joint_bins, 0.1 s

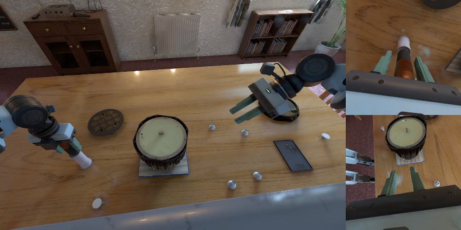R joints 98 72 -84 110 126 -63 -63, 427 -249 275, 0 71 -70, 100 0 -1, 31. L joints 91 61 -87 105 78 -81 44, 455 339 135, 1 0 -100, 0 -100 0, 55. Torso joints 471. Base. Camera 147 -10 628, 65 -8 -75, -12 -99 0

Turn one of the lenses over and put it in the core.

128 124 126 125 121 127 130 112 130 129 130 129 130 125 128 127 128 128 128 128
